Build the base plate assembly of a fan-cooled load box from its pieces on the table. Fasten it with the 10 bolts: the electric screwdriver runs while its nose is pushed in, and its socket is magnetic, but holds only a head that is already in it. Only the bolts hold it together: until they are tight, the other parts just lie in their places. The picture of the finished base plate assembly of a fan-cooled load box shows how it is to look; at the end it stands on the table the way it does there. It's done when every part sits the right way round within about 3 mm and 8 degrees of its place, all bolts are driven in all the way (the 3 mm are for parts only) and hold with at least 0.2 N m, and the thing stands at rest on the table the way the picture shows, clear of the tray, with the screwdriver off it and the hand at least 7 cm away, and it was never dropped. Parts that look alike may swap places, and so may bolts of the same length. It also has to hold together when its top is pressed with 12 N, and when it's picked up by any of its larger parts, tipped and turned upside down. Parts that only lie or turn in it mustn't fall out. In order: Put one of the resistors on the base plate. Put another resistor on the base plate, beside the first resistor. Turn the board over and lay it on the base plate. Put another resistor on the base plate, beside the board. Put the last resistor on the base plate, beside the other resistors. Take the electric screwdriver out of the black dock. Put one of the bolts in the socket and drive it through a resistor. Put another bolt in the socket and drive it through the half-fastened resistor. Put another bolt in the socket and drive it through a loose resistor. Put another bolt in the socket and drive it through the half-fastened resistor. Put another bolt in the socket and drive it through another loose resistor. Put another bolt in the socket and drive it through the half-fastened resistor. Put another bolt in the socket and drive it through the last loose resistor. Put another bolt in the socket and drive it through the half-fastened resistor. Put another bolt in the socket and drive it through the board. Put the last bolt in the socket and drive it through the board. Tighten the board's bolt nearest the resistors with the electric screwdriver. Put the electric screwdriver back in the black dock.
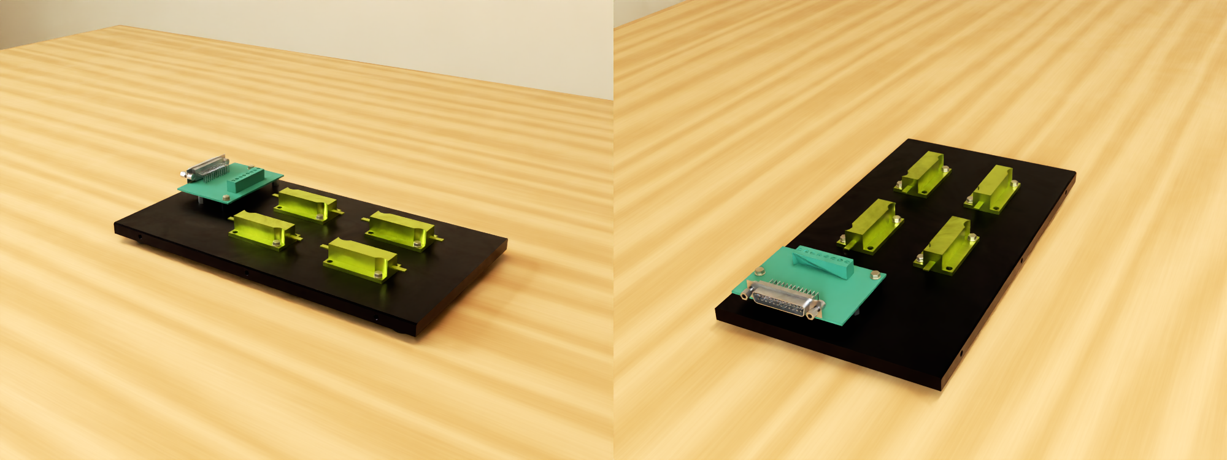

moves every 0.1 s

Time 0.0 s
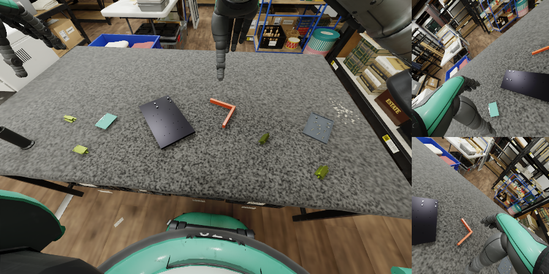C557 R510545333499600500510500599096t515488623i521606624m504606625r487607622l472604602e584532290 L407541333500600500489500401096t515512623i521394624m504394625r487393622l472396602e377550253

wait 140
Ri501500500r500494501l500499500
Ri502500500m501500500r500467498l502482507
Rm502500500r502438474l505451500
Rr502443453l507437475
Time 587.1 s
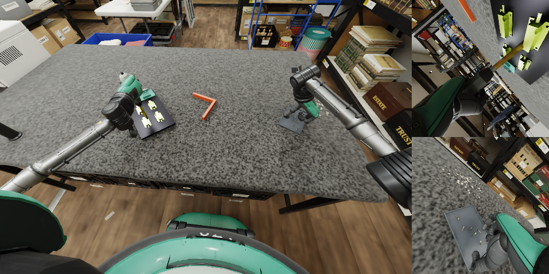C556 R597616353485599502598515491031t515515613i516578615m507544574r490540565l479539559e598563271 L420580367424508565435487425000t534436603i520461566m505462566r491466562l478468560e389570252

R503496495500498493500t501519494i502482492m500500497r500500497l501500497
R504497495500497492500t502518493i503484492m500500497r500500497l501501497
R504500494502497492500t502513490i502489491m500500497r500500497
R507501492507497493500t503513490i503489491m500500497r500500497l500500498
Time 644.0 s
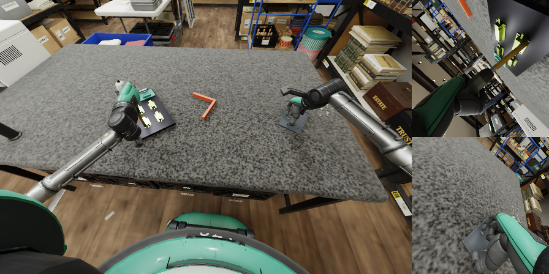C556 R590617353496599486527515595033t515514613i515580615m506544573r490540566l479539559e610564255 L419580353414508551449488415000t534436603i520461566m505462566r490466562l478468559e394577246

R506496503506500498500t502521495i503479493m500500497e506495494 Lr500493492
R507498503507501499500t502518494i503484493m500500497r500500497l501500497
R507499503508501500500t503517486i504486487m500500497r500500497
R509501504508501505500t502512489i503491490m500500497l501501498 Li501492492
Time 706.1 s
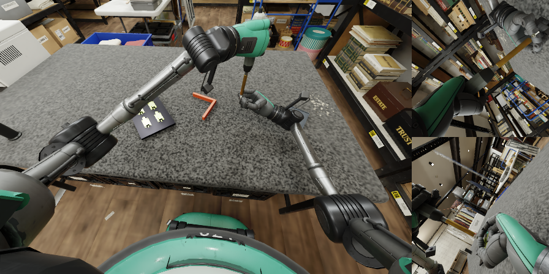C557 R529589346407475473473497596000t518541606i519553607m507545563r490543556l478542551e577592253 L533545363521505598403489522000t534436603i521461566m505462566r490466562l478468559e430571290

R500496500500501500500 L501499499i501492492
R500495500 L501499499499501500500
R500495500
L500499500500501501500m500493492
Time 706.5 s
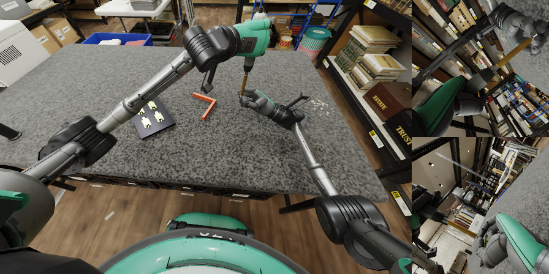C557 R529587346407475474473498596000t518541606i519553607m507545563r490543556l478542551e578593252 L533545363522506597403489523000t534436603i521461566m505462566r490466562l478468559e430570290

R500497500 Ll500491489
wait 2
Li500492492
Lm500493493l501491488
Ll500492489
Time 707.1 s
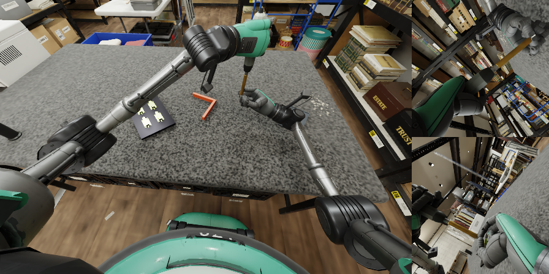C557 R529587346407475474473498596000t518541606i519553607m507545563r490543556l478542551e578592252 L533545363522506597403489523000t534436603i520461566m506462566r490466562l478467559e430570290

Lr500493493l501493489
hold
R500499501 Li501492492l500493489
R500499502
R498499501
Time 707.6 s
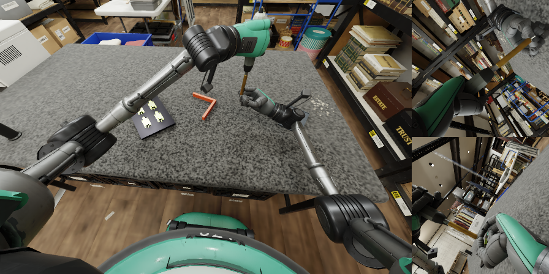C557 R529587347407475474473497596000t518541606i519553607m507545563r490543556l478542551e578592253 L533545363522505597403489523000t534436603i520461566m506462566r491466562l478468559e430570291

R497499500500499500500
R498500498500498500500
R500500498500497500500 Lr499493492
R501501498500497500500t501504499 L500498499499500499500
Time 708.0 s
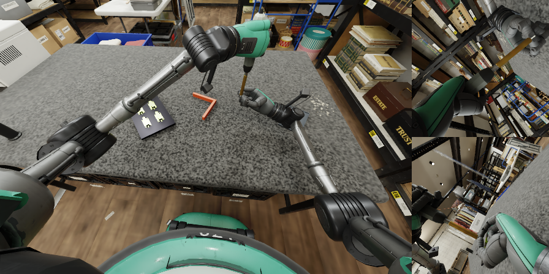C557 R529587347408474471471497596000t518541606i519553607m507545563r490543556l478542551e577592254 L533545363523505597403488523000t534436603i520461566m506462566r491466562l478468559e430570290

R501500499501497500500
R501499500
R500499501500497500500
R500499501
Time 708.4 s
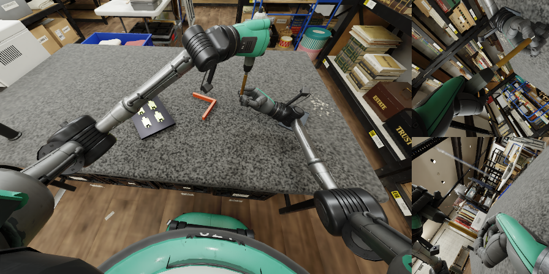C557 R529587347409474467467497594000t519541606i519553608m507545563r490543556l478542551e577591256 L533545363523505597403489523000t534436603i520461566m506462566r491466562l478468559e430570290

R499499501500497500500
R499499501500498500500 Li502492492r499493493
R499500500500497500500
R499500499
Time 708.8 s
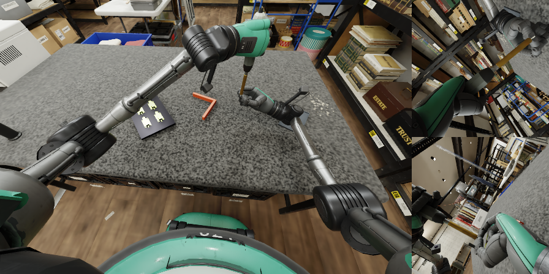C557 R529587347410474464464497593000t519541606i519553608m507545563r490543556l478542551e577589258 L533545363523505597403489523000t534436603i521461566m506462566r491466562l478468559e430570290

R500499499500498500500
R500499498500497500500
R501499499500497500500 Li501492492
hold
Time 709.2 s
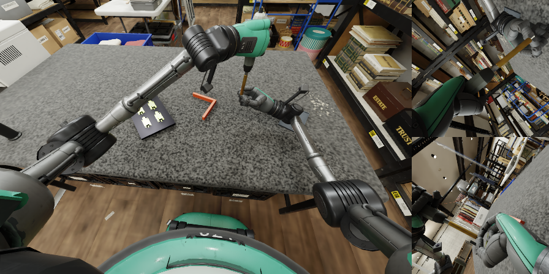C557 R529587346411474462461497592000t519541606i519553608m507545563r490543556l478542551e577588260 L533545363523506597403489523000t535436603i521461566m506462566r491466562l478468559e430570290

R499500500
R499502500
R499503499 Li500492492
hold
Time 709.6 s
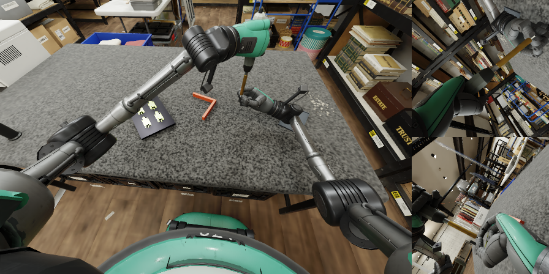C557 R529588346411474461461497592000t519541606i519553608m507545563r490543556l478542551e577588260 L533545363523505597403489523000t534436603i520461566m506462566r491466562l478468559e430570290

hold
R500500500t500504497 Lr498493492
hold
hold
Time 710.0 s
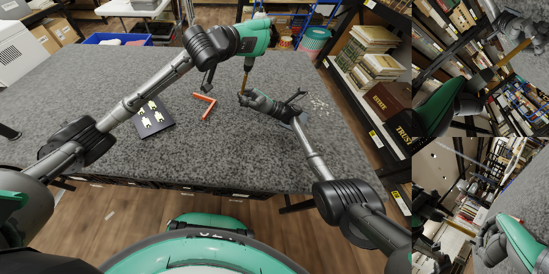C557 R529588346411474461461497592000t519541606i519553607m507545563r490543556l478542551e576588260 L533544363523505597403489523000t534436603i520461566m506462566r490466562l478468559e430570290

Rt500504498 Lm499492493
hold
Lr499493493
R500500499t500503499
Rm500500501r500499501l500500501 Lr500493493
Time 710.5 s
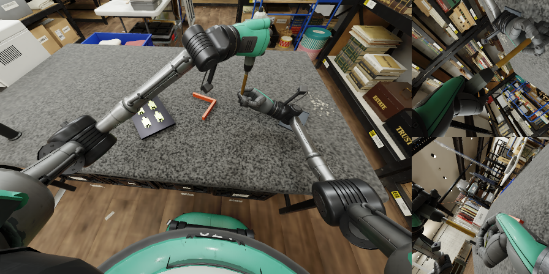C557 R529588346411474461461497592000t518542606i520552607m507545563r490543556l478542551e576588260 L533544363523506597403489523000t534436603i520460566m505462566r490466562l478468559e430570290

Ri500498499l500499501 Li502492492
Rm500500502r500499502 Lm500493493
Ri500497499l501499501
Lr499493492
hold
R500501500
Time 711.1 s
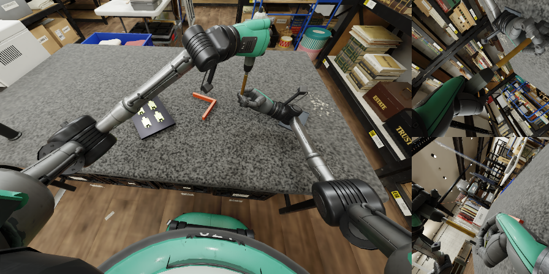C557 R529588346411474461461497592000t517542606i519552607m507545565r490542558l479541553e576588260 L533545363523506597403489523000t534436603i521461566m505462566r491466562l478468559e430570290

R500503500t501503498 Lm500493493
R500505500t501504498
R500505500i501496498m500500499 Li501492493
R500503500r500501499l500501499 Ll500493489
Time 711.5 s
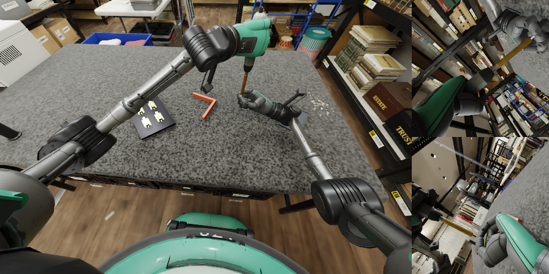C557 R529590347411474461461497592000t518542606i519552607m507545565r490542558l479541553e576588261 L533545363523506597403489523000t534436603i521461566m505462566r491466562l478468559e430570290

R500498499m500500498r500501498
Li500492492
Rl500500499
R500499500
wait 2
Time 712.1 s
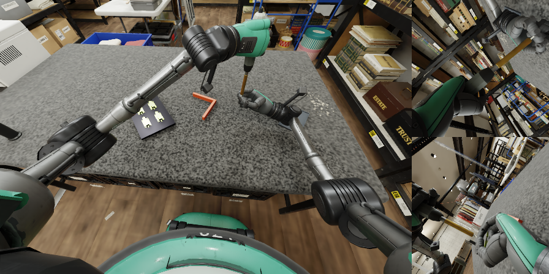C557 R529589346411474461461497592000t518542606i520552607m507545562r490543556l478541551e576588261 L533545363523506597403489523000t534436603i520460566m505462566r491466562l478468559e430570290

Rm500501499
Li501492492
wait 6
Li502492492m501493492
hold
hold
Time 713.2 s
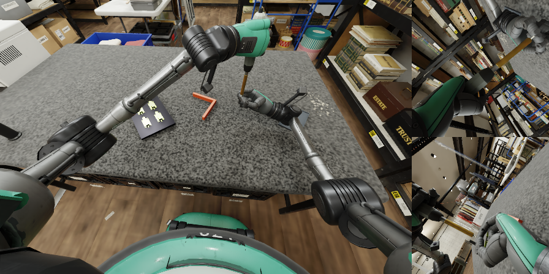C557 R529589346411474461461497592000t518542606i520552607m507545562r490543556l478541551e576588261 L533545363523506597403489523000t534436603i521461566m506462566r491466562l478468559e430570290

hold
hold
Lm499493493
hold
Li500492492
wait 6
Li501492492
hold
hold
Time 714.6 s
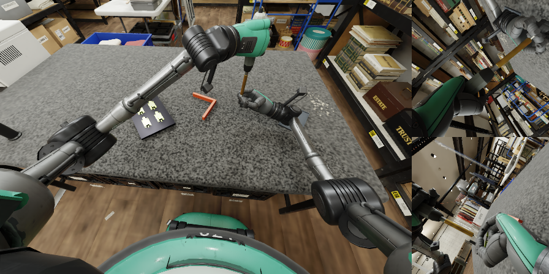C557 R529589346411474461461497592000t518542606i520552607m507545562r490543556l478541551e576588261 L533545363523506597403489523000t534436603i520460566m505462566r491466562l478468559e430570290

hold
hold
hold
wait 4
Lr499493493
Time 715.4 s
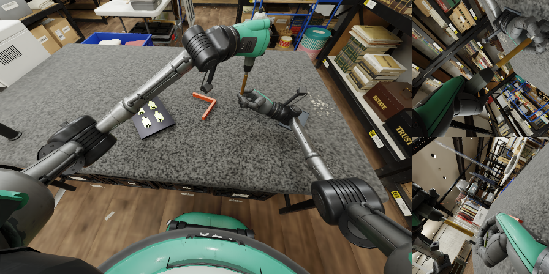C557 R529589346411474461461497592000t518542606i520552607m507545562r490543556l478541551e576588261 L533545363523506597403489523000t534436603i520460566m505462566r491466562l478468559e430570290

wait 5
Li502492492
hold
hold
Li501492492
hold
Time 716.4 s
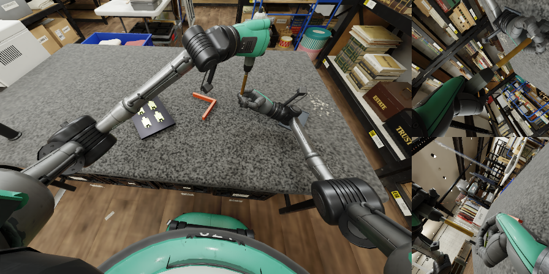C557 R529589346411474461461497592000t518542606i520552607m507545562r490543556l478541551e576588261 L533545363523506597403489523000t535436603i521461566m505462566r490466562l478468559e430570290

hold
hold
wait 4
Li500492492
Lr500493492l501492489
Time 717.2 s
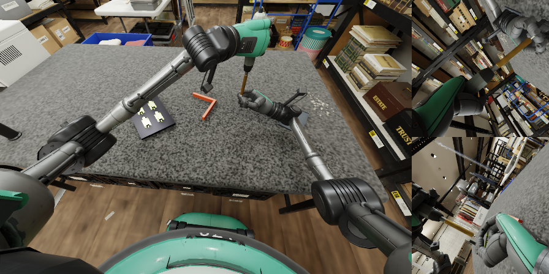C557 R529589346411474461461497592000t518542606i520552607m507545562r490543556l478541551e576588261 L533545363523506597403489523000t534436603i520460566m505462566r491466562l478468559e430570290

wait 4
Li501492492r499493492
hold
Ll500493490
hold
hold
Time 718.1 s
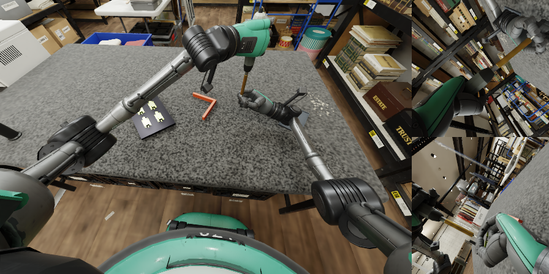C557 R529589346411474461461497592000t518542606i520552607m507545562r490543556l478541551e576588261 L533545363523506597403489523000t534436603i520460566m505462566r491466562l478467559e430570290

hold
hold
hold
Ll500493489
Lr499493492
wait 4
Li502492492
hold
hold
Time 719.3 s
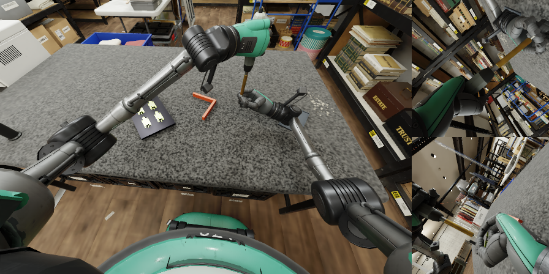C557 R529589346411474461461497592000t518542606i520552607m507545562r490543556l478541551e576588261 L533545363523506597403489523000t534436603i521461566m505462566r491466562l478468559e430570290

Li501492492
Ri500497498m500499501l500500501 Lm500492493
Rt500500499i500500499m500499505r500498504l500500503
Rt500496500i499504501m500500508r500496506l501498507
Rt500495500i499505501m500499507r500498505l500499505
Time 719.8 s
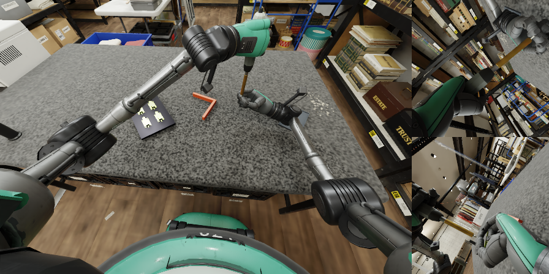C557 R529589346411474461461497592000t518540606i519554607m507545568r490540561l479540555e576588261 L533545363523506597403489523000t534436603i521461566m506462566r491466562l478467559e430570290

Ri499505501r500499503l500499503 Lr498493493
Rm499500502r500500502l500500502
Rm499500502r500500502
Rm500500502r500500502 Li500492492
Rt500497500i500502500m500500502r500500502l500500501
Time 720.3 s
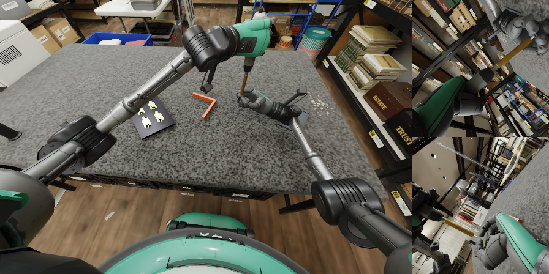C557 R529589346411474461461497592000t518537606i518558608m506544572r490540564l478540558e576588261 L533545363523506597403489523000t534436603i520460566m506462566r490466562l478467559e430570290

R500501499m500500502r500500502 Lr499493492
R502501501l500499501 L499498499
R507501503 L497496499m500493493r500493492
R514500506501500499500m500500501 L491494501i501492492
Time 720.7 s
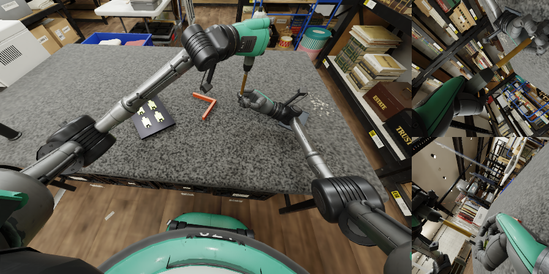C557 R531590347411474461461497592002t517534606i518559608m506544574r490540566l478539559e576587262 L532544363523506597403489523000t534436603i520460566m506462566r490466562l478467559e429570290

R522502507501500497500 L482493503
R529505508502501493500 L470493505499498500500
R536508506504501487500 L460494504499496500500
R540510503506501480500 L453496505500493500500
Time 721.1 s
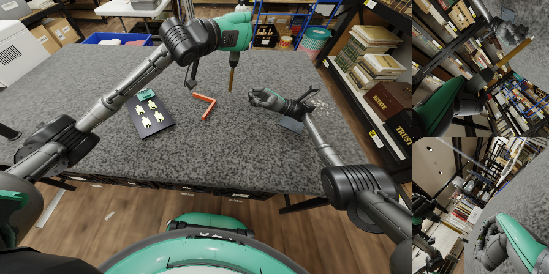C557 R543593350409487462462498592002t517534606i518559608m506544574r490540566l478539559e580581267 L520542364519506598403490520000t534436603i520460566m506462566r491466562l478467559e421568289

R541512499508502474500 L449500506500490500500
R539513496510503470500t500501500 L448504507500488500500
R538513495510503468500 L448508505499486500500
R537512495510502467500 L449511504499486500500
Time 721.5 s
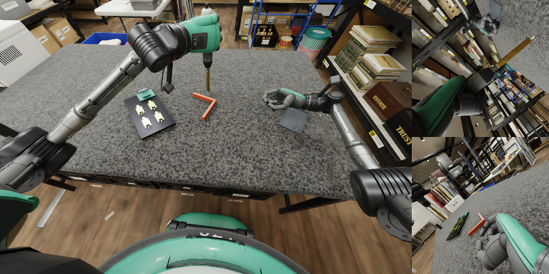C557 R559600349411530466465502594002t518535606i518559608m506544574r490540566l478539559e592577263 L498544367503506600401490504000t534436603i520460566m506462566r491466562l478467559e409569281

R536511496510502467500e532489481 L448514505499485500500
R535511497511503467500 L447517506500485500500i502492492
R535512496511503467500 L448519507500485500500
R534513495510503467500 L451521507500486500500e487511474
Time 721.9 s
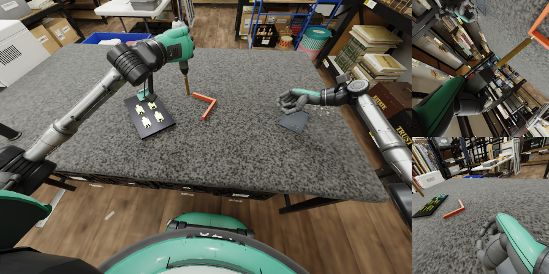C557 R574607348433571477470503595001t518535606i518559608m506544574r490540566l478539559e604573255 L477551369484505599402490485000t534436603i521461566m506462566r491466562l478467559e400572271

R533514495510503467500 L453523506500486500500m500493492
R533515495510502467500 L454526505499486500500i501492492
R535516495510502468500 L453526505499486500500
R534516495510502470500 L453527505500488500500
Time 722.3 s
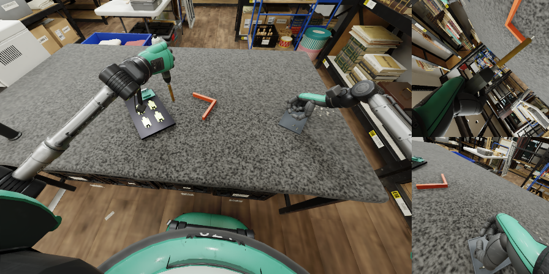C557 R589614347471595490475503597001t518535606i518559608m506544574r490540566l478539559e612569246 L458561371467505594406490468000t534436603i521461566m506462566r491466562l478468559e396576261

R530515495509502473500 L454527506500490500500
R523512496507502478500 L458527506500492500500
R516509498505502485500 L462525505499494500500i500492492
R508507498503501491500 L471523503
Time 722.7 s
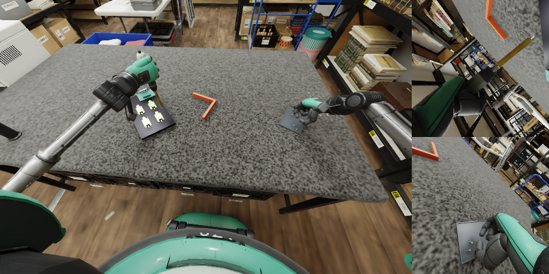C557 R599619346498600499478500597001t518535606i518559608m506544574r490540566l478539559e616567240 L441572373458505591409490459000t534436603i520461566m506462566r491466562l478468559e393577253

L480519502
R501500499 L489515501
L496510501
L500506500m499493493
